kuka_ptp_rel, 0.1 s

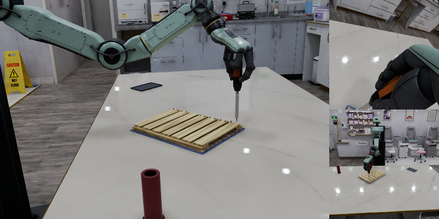R joints -12 57 64 -23 -91 36, 858 99 193, 2 2 -100, 86 -51 0, 18, tips 20 37 148, 31 73 149, 8 77 149, -13 51 67. Torso joints 510. Base. Camera 870 -999 445, -23 92 -32, 97 22 -5

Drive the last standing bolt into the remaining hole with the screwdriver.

PTP_REL {A1 -0.01, A2 -0.08, A3 -0.25, A4 -0.01, A5 0.29, A6 0.13}
GRIP(3.6)
